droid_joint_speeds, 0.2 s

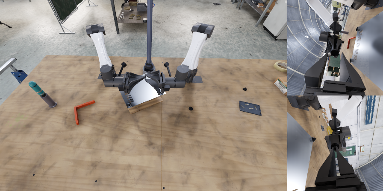R joints 23 -2 146 -54 23 90, 272 -23 206, 0 100 0, 0 0 100, 7. L joints 27 -4 148 -54 31 90, 271 6 205, 8 -100 0, 0 0 -100, 39. Camera 806 51 719, -62 -8 -78, -8 100 -4

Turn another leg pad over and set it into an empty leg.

[0.00, 0.00, 0.00, 0.01, 0.00, -0.01, 1.00, 0.00, 0.00, 0.00, 0.00, 0.00, -0.01, 0.69]
